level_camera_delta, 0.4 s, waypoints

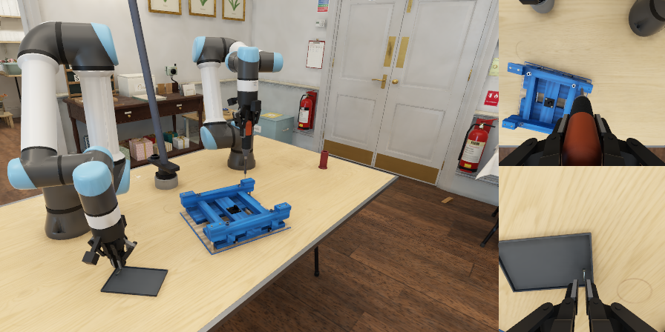R -337 573 684, 2 98 17, -99 -1 16, 10. L 3 325 1143, 2 100 -2, 68 0 73, 36. Camera 624, 1 38 92, 100 -4 0

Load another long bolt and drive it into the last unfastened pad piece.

R500500500 L499504500500500500465
